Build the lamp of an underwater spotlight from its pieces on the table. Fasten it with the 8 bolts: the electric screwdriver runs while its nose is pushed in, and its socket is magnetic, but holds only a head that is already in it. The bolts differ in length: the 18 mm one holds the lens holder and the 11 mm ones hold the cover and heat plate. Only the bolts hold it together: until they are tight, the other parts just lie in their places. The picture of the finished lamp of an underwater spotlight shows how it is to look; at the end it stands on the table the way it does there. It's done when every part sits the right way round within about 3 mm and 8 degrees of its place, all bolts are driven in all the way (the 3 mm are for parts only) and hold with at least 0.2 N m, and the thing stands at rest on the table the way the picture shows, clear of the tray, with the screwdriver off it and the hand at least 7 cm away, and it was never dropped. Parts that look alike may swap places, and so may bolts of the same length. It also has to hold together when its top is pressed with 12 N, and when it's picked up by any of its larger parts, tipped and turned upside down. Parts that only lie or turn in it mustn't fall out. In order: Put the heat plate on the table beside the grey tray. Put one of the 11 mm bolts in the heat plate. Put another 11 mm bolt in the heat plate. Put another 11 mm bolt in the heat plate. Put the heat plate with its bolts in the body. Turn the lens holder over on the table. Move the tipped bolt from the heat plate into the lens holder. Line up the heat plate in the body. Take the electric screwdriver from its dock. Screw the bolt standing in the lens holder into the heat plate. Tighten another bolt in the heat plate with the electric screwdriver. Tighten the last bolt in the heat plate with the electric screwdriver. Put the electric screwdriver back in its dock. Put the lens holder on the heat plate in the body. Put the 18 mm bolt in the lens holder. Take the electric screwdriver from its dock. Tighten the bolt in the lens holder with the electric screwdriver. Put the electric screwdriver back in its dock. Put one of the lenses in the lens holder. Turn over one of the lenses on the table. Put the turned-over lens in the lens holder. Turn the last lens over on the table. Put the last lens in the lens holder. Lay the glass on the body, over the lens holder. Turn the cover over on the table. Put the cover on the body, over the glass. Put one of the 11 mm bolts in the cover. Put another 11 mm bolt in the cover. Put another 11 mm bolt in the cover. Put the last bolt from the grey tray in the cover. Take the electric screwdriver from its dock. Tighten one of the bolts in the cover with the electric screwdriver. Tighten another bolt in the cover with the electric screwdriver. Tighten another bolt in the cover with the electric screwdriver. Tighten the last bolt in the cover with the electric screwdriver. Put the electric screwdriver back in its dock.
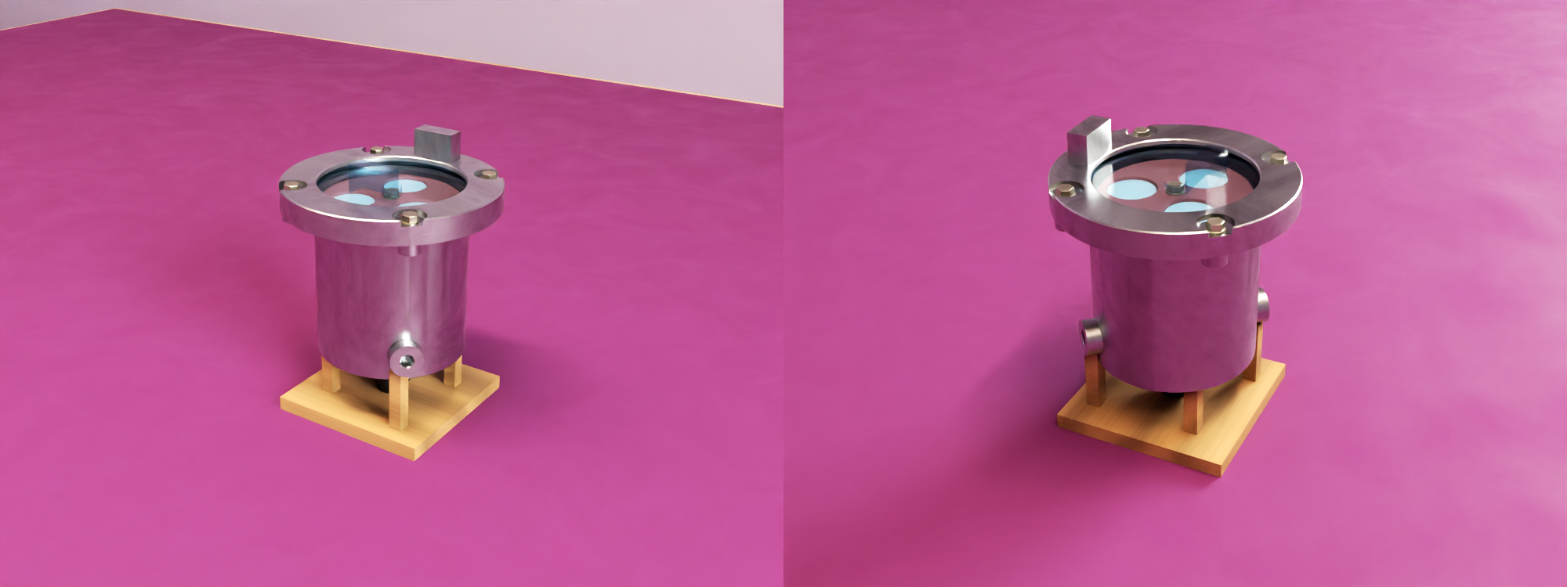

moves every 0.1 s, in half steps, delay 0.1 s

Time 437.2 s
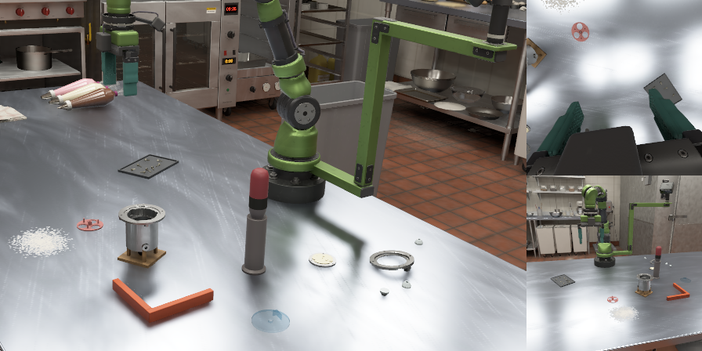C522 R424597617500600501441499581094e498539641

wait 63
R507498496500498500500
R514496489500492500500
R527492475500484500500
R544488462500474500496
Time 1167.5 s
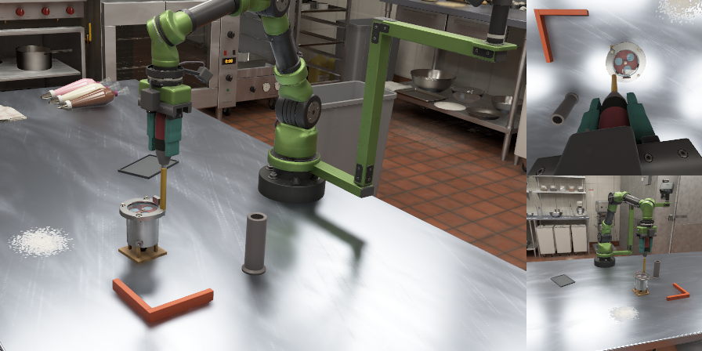C522 R456611556499600499423500564035e502544619

hold
R498522504
hold
R498524504
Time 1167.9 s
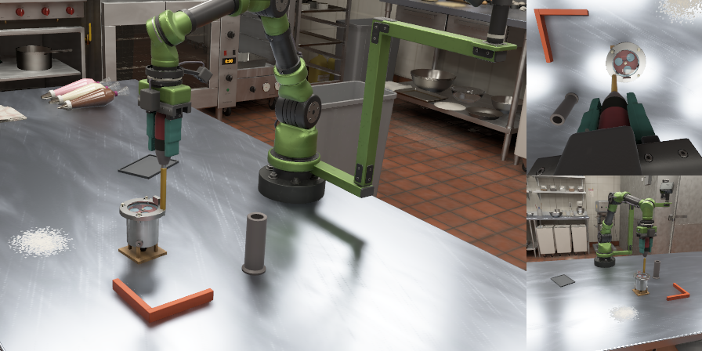C522 R456611556499600499423500564036e502544619

hold
hold
hold
hold
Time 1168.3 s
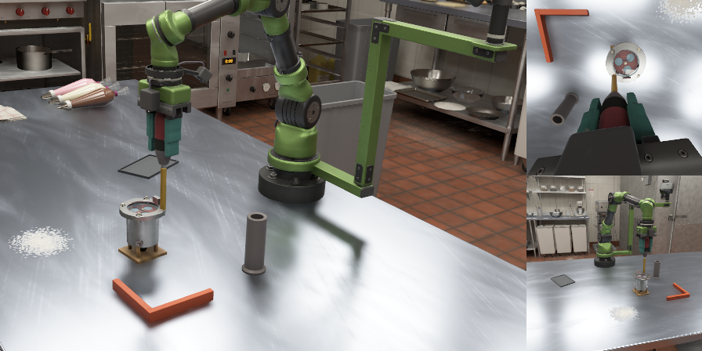C522 R456611556499600499423500564036e502544619

hold
hold
hold
hold
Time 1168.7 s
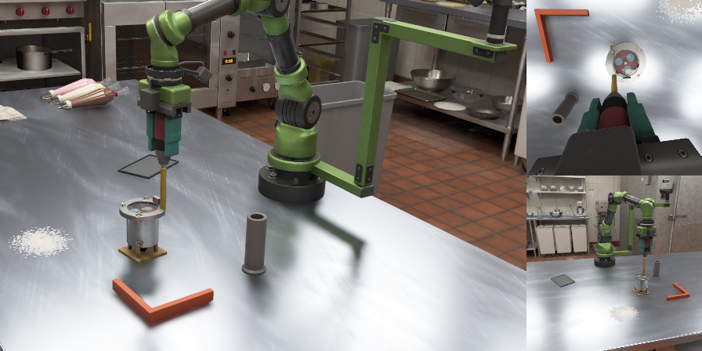C522 R456611556499600499423500564036e502544619

hold
hold
hold
R499522503
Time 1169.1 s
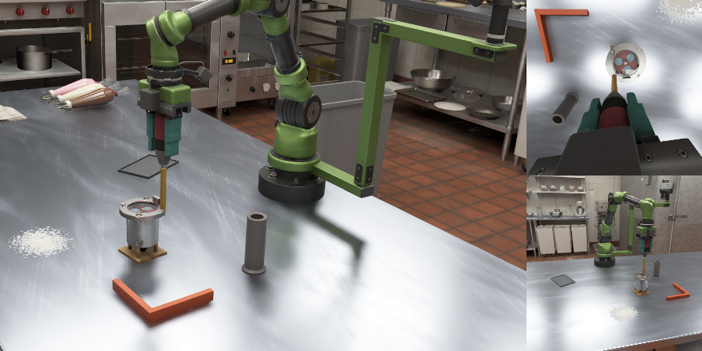C522 R456611556499600499423500564036e502544619

R498518501
R500510500
R499502498
R501492497
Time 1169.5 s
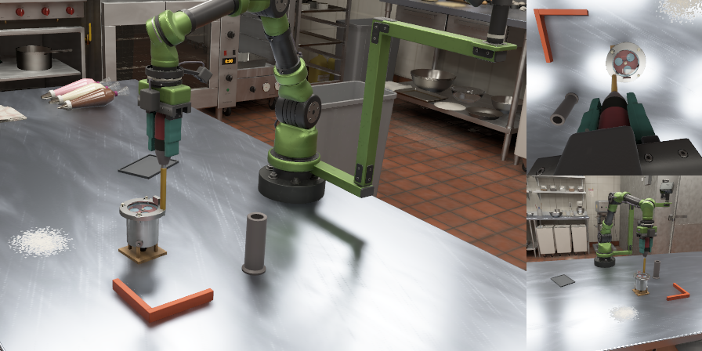C522 R456610556499600499423500564036e502544618

R501484497
R499474498
R499462498
R500466500
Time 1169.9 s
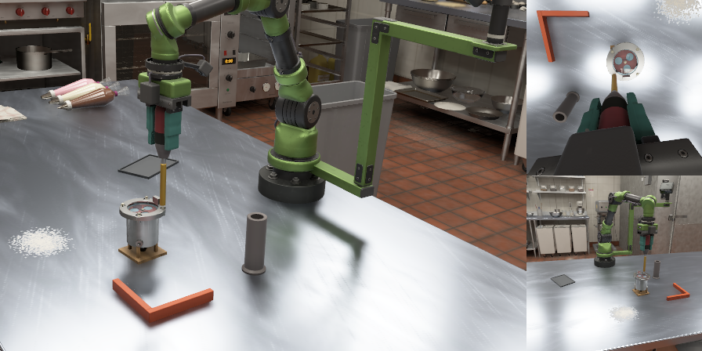C522 R456606555499600500424499564036e502544618

hold
hold
R500498500
R500498500
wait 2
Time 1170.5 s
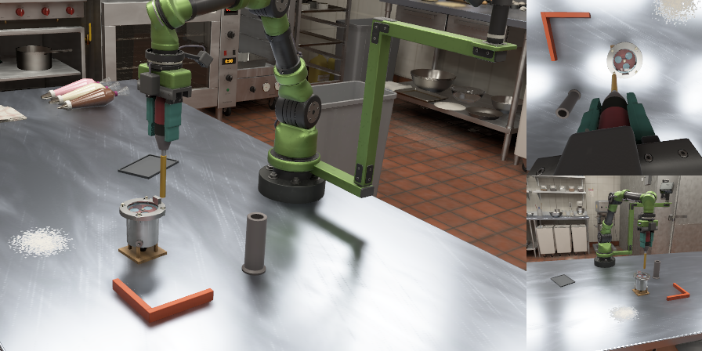C522 R456603555499600500424499564036e502544618

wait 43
R496498500
R481498500
R464500499
R447500503
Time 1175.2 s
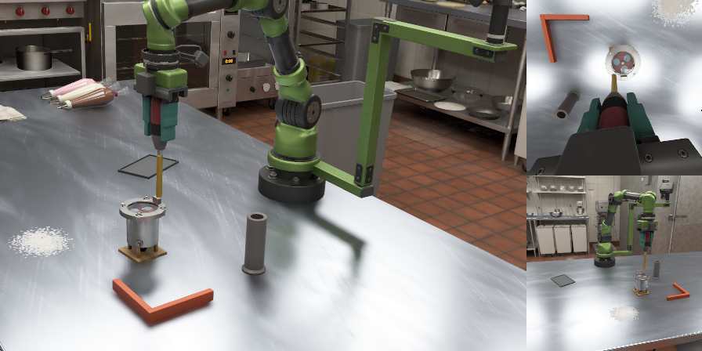C522 R453603555499600499423500564036e501544618

R438502504
R435504502
R442508502
R463514502
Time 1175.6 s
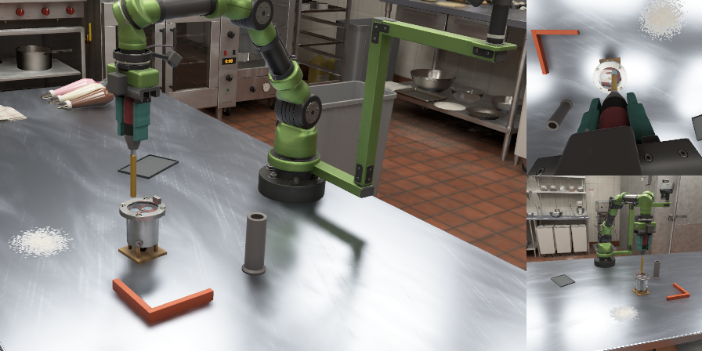C522 R440604555499600500424500564036e493550614

R486516500
R496514500
R498510501
R501508502
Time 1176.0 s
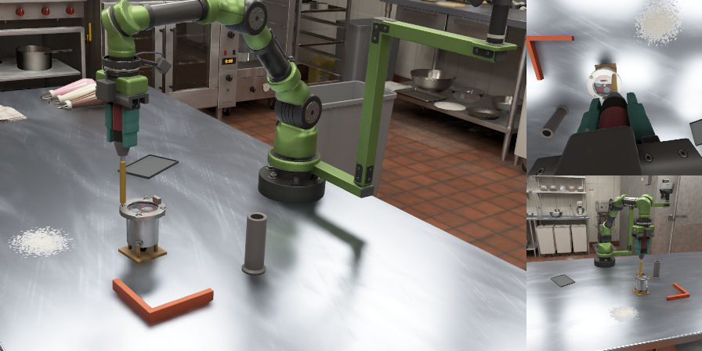C522 R437608556499600500424499564036e490552612

R501510502
R500512500
R500512500
R500514500
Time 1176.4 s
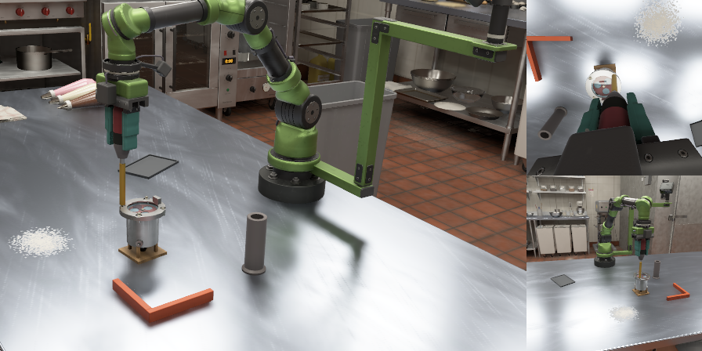C522 R436609556499600500424499564036e491552613

R500512500
R500512500
hold
hold
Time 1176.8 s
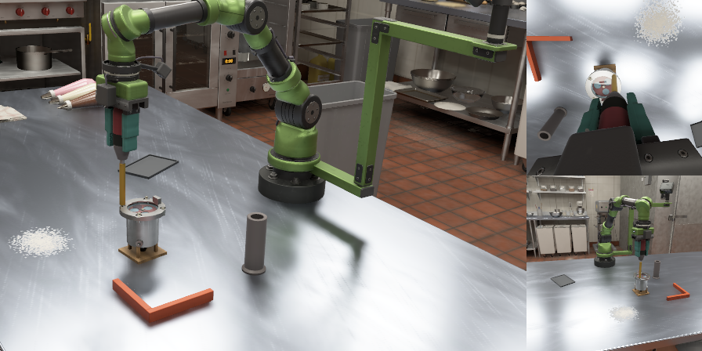C522 R436610556499600499423499564036e491552613

hold
hold
hold
hold
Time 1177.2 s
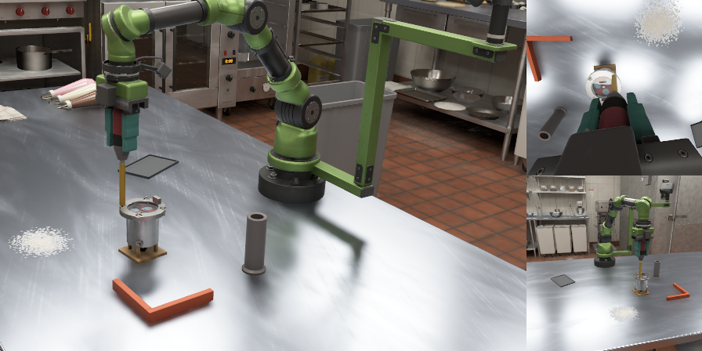C522 R436610556499600499424499564036e491552613

R503512501
R503514501
R503514501
R504516502
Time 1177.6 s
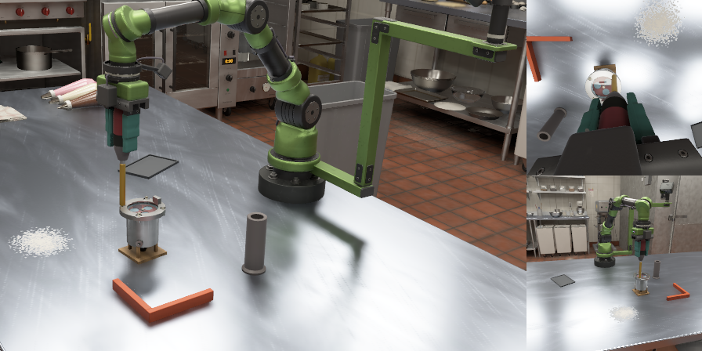C522 R437610556498600499424499564036e491552613

R506518501
hold
R507520500
hold
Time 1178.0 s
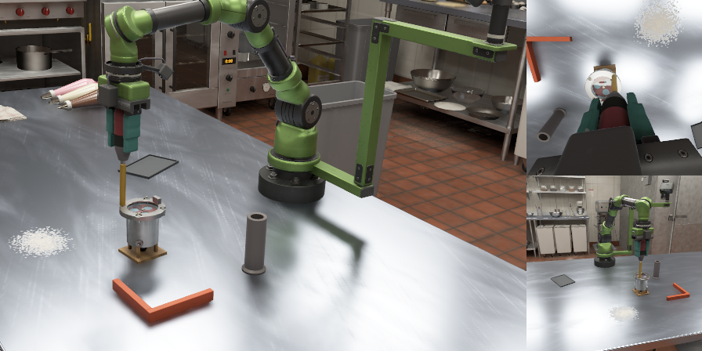C522 R437610556497600499424498564036e492551613

R504522500
R504522500
hold
R506522501
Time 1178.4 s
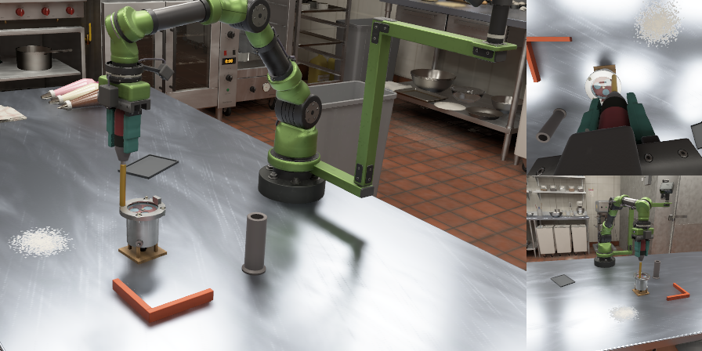C522 R437610556497600499424498564036e492551613

R506524501
hold
hold
R506524501
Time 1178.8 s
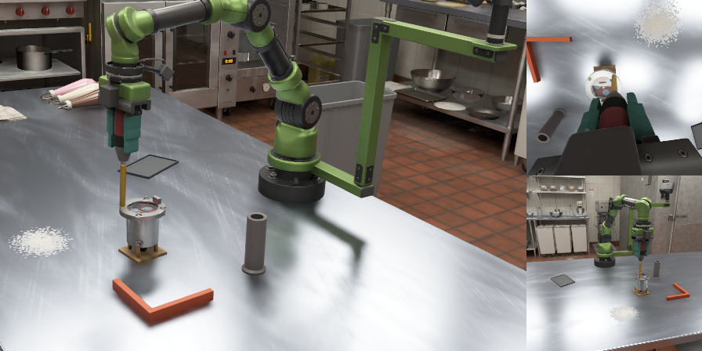C522 R437610556497600499424498564036e492551613

hold
R506526501
hold
R506526501
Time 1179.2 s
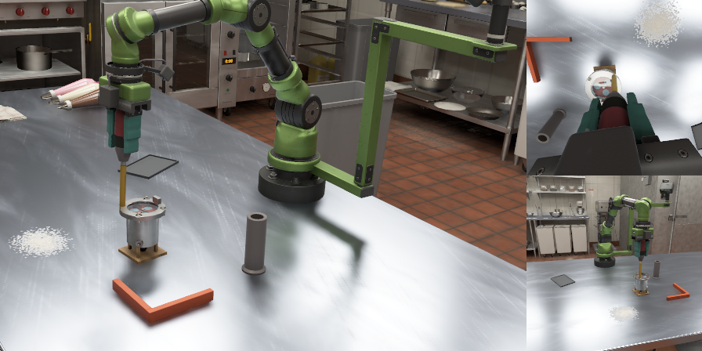C522 R437611556497600499424498564036e492551613

hold
R507526500
hold
hold
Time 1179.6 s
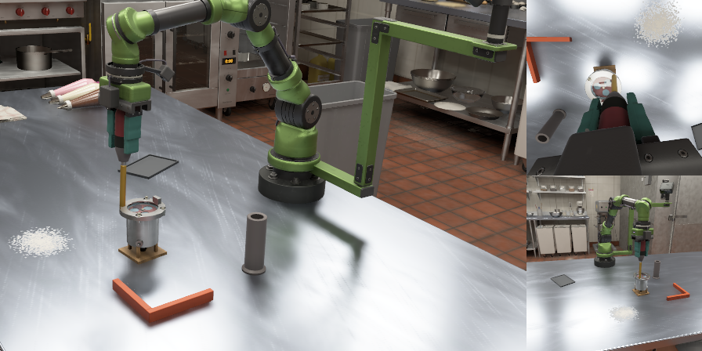C522 R437611556496600499424498564036e492551614

R506526501
hold
hold
hold
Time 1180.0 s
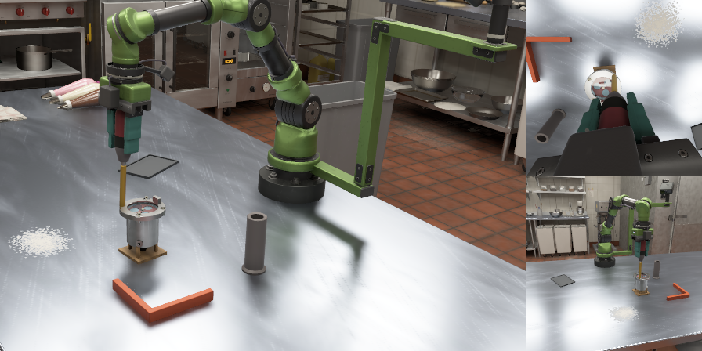C522 R437611556496600499423498564036e492551613

hold
hold
hold
hold
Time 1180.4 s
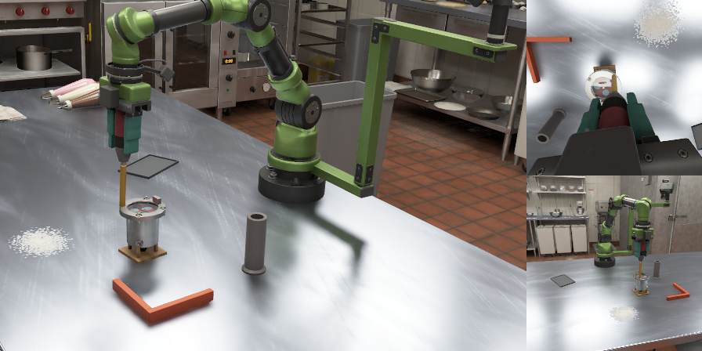C522 R437611556496600499424498564036e492551613

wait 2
R506522501
R504516500
R502508499
R496500498
R496490498
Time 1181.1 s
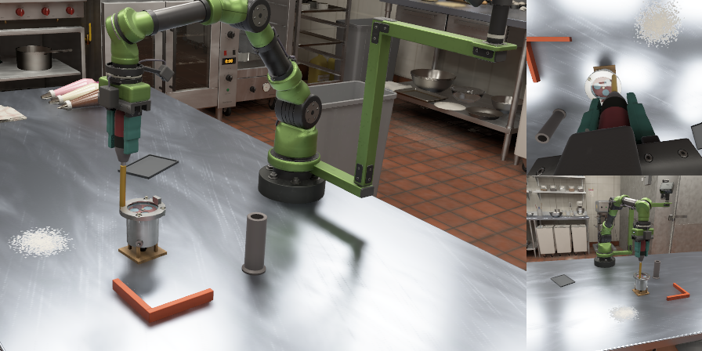C522 R437611556497600499423498564036e492551613

R499482498
R500468500
R500454500
R498470501
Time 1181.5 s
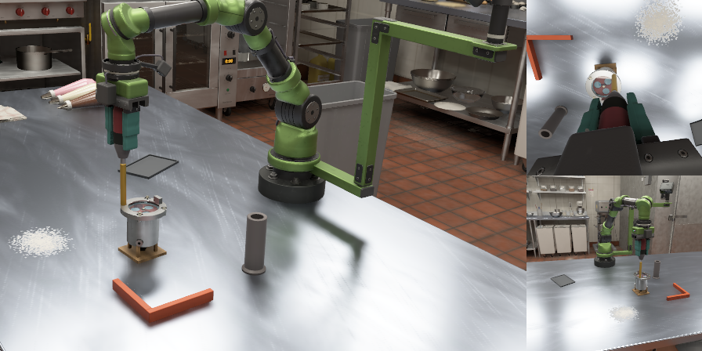C522 R437607556499600500424499564036e490552612

hold
hold
hold
hold
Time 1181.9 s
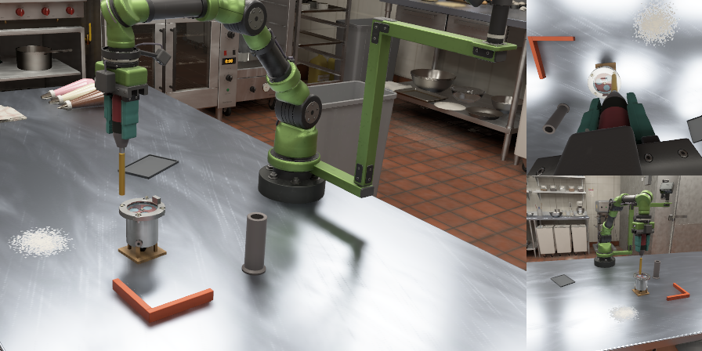C522 R436603556499600500424499564036e490553612

hold
hold
hold
hold
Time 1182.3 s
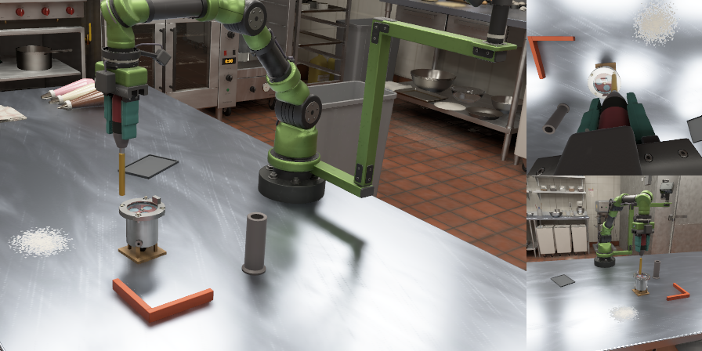C522 R436604556499600500424499564036e490553612

hold
hold
hold
hold
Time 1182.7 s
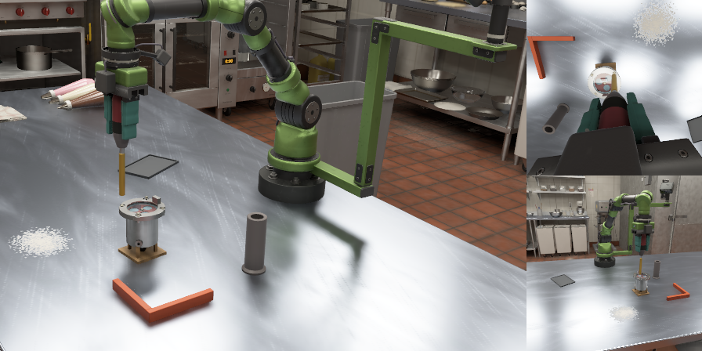C522 R436604556499600500424499564036e490553612

hold
hold
hold
hold
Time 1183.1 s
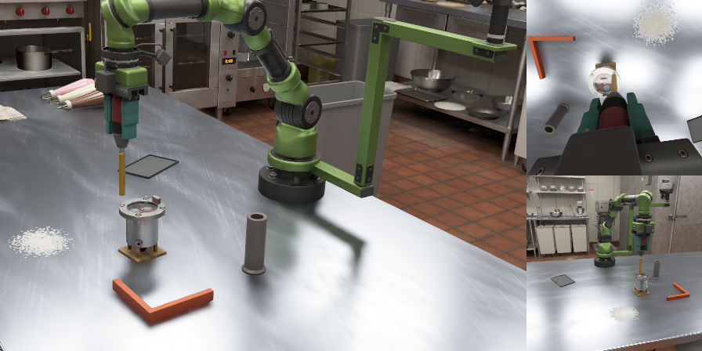C522 R436604556499600500424499564036e490553612

hold
hold
hold
hold
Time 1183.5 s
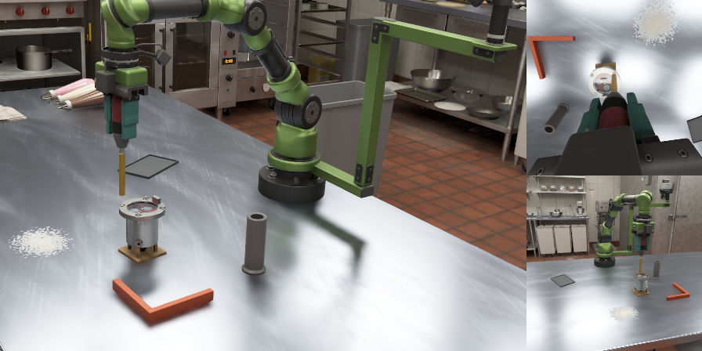C522 R436604556499600500424499564036e490553612

hold
hold
hold
hold
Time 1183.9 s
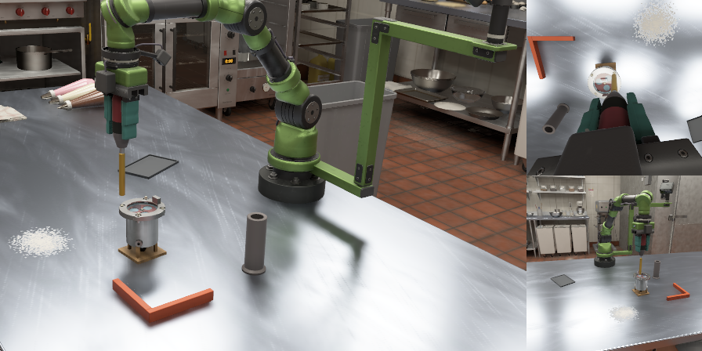C522 R436604556499600500424499564036e490553612

hold
hold
hold
hold
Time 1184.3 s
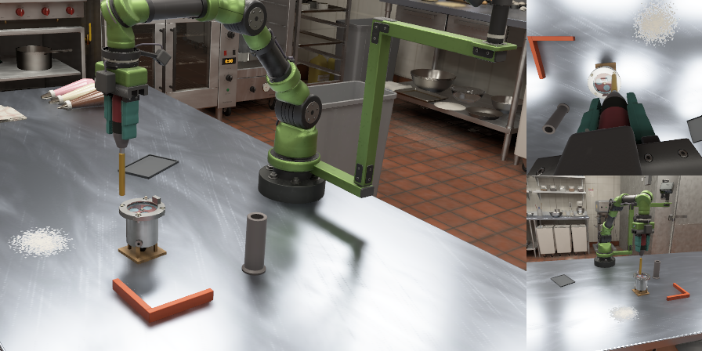C522 R436604556499600500424499564036e490553612

hold
hold
hold
hold
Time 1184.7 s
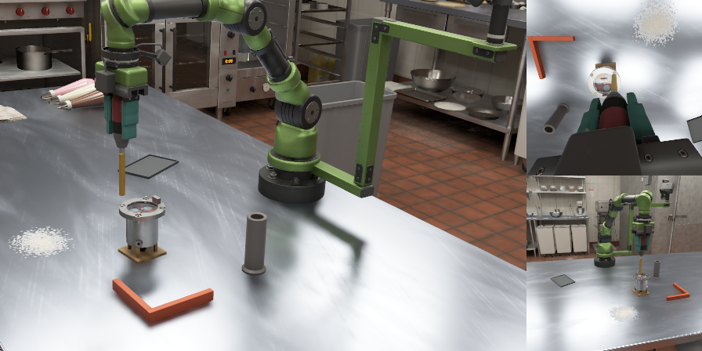C522 R436604556499600500424499564036e490553612

hold
hold
hold
hold
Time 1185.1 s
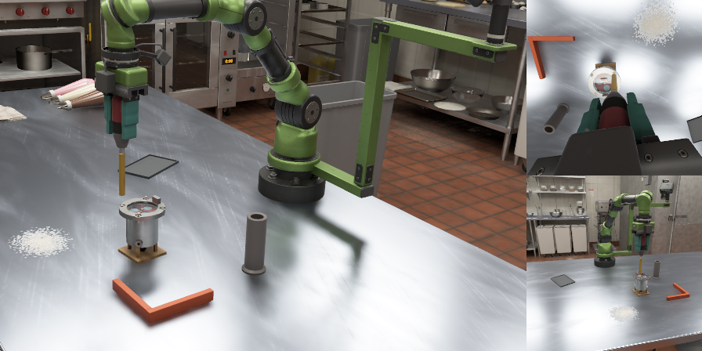C522 R436604556499600500424499564036e490553612

hold
hold
hold
hold
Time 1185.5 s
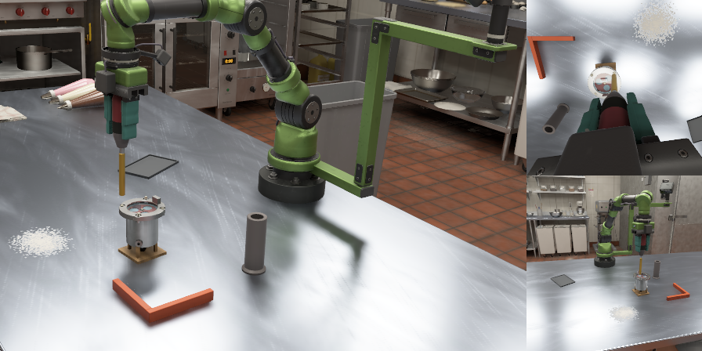C522 R436604556499600500424499564036e490553612

hold
hold
hold
hold
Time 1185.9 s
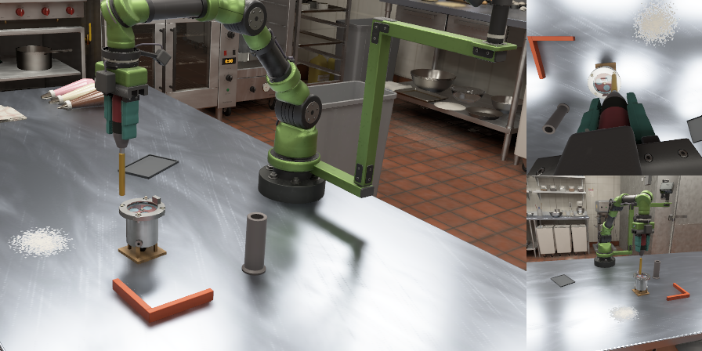C522 R436604556499600500424499564036e490553612

hold
hold
hold
hold
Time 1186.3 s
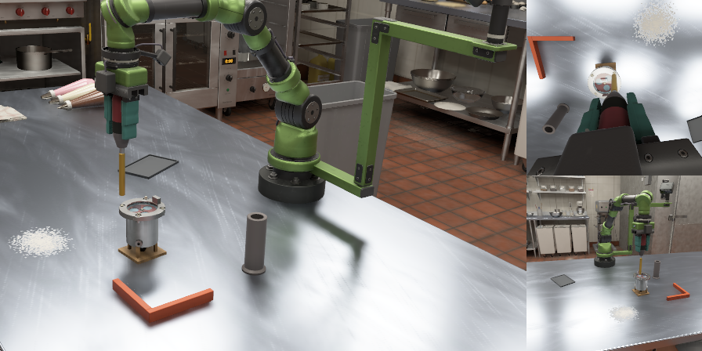C522 R436604556499600500424499564036e490553612

hold
hold
R502498499
R509498492
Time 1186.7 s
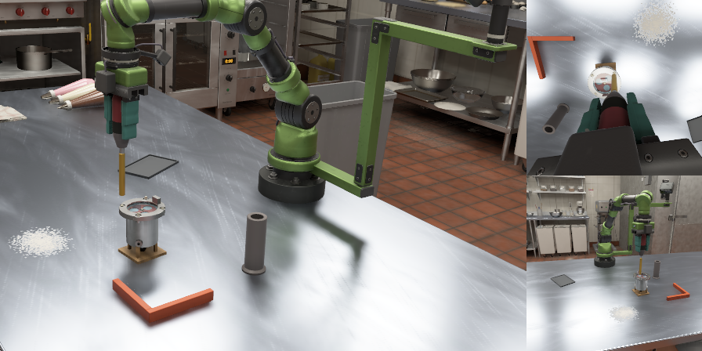C522 R436604556499600500424499564036e490553612

R519500481
R528502470
R534504461
R533508462
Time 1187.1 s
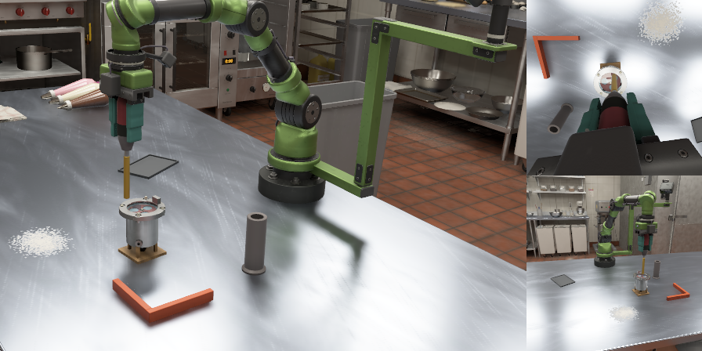C522 R440604552499600500424499564036e491553611

R527512471
R514512484
R506512494
R502510499
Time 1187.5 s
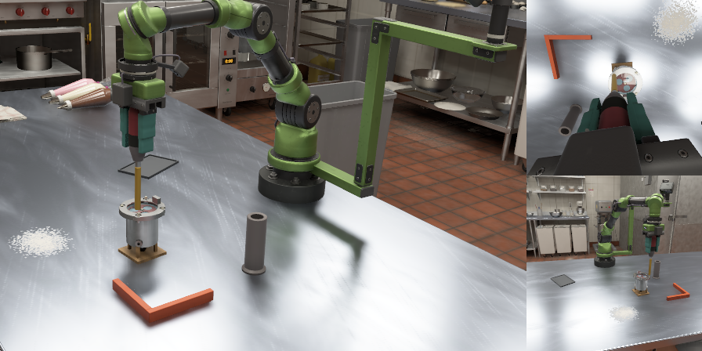C522 R446607546499600500424499564036e493554607

R500506500
R500506500
R501510502
R501512502
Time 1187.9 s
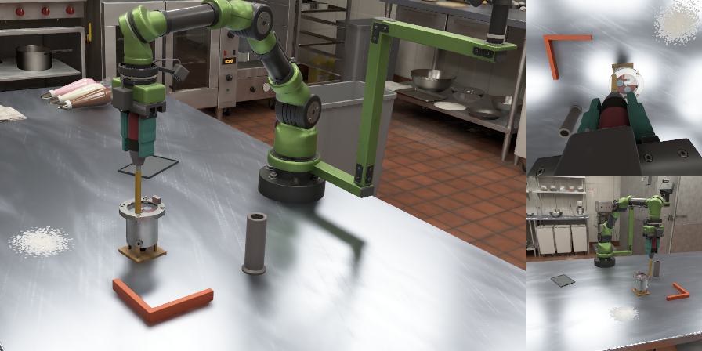C522 R446608545499600499424499564036e494554608

R502514503
R502516503
R503516501
hold
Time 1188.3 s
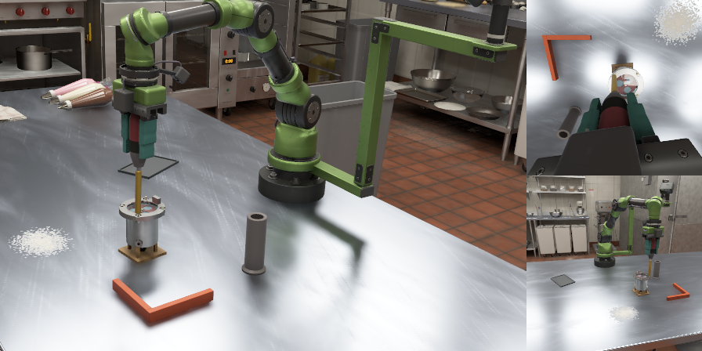C522 R446609546498600499424499564036e494553608

hold
hold
hold
hold
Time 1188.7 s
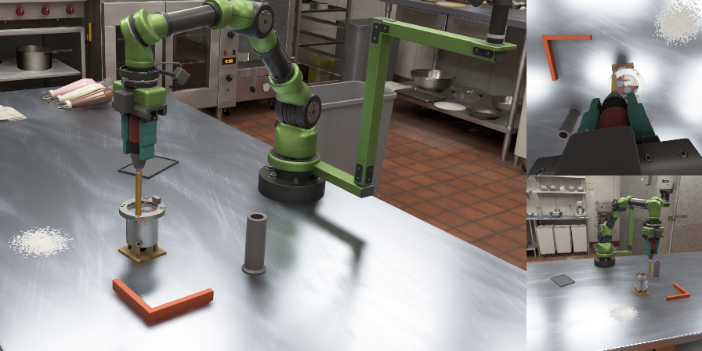C522 R446610546498600499424499564036e494553608

hold
R501512502
hold
R501514502
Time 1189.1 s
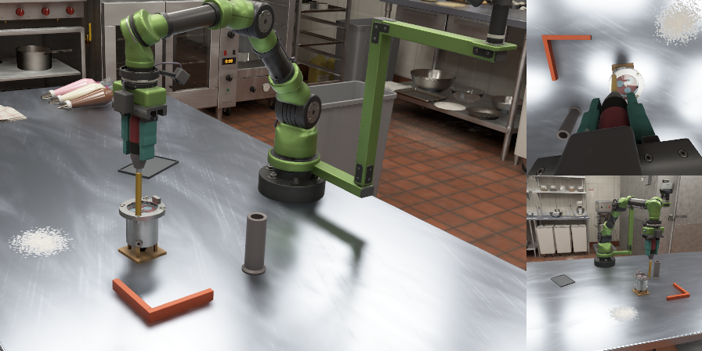C522 R446610546498600499423499564036e494553608

R501516502
R502516503
R503518505
R503520505
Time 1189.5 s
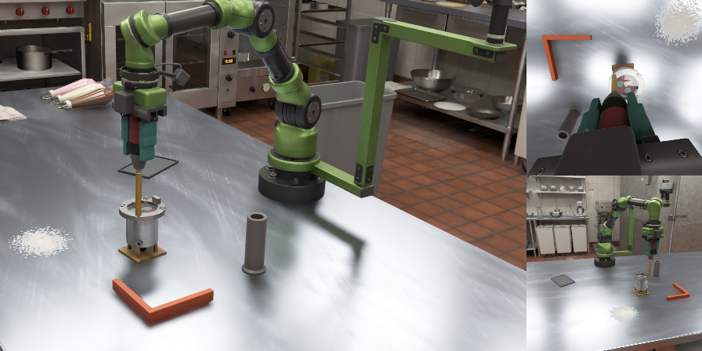C522 R446610546498600499424499564036e494553609

R503522505
hold
R503522505
hold
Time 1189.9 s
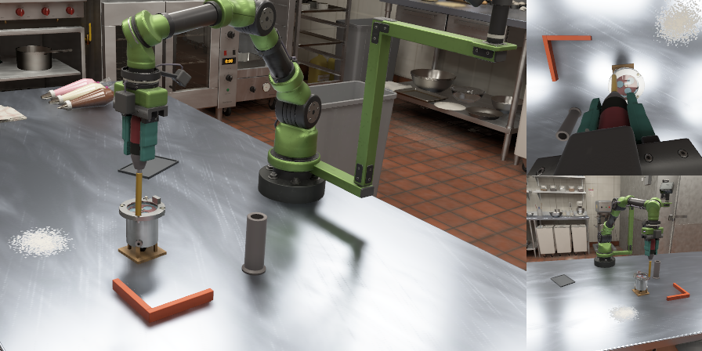C522 R446610546497600498424500564036e495552609

R500524504
hold
hold
hold
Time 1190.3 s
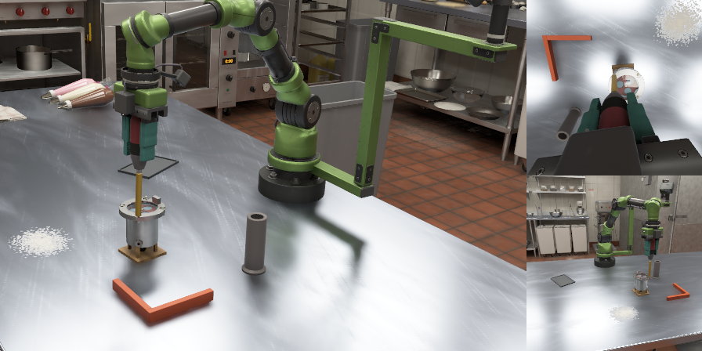C522 R446610546498600498424500564036e495552609

R503524505
hold
R503526505
hold
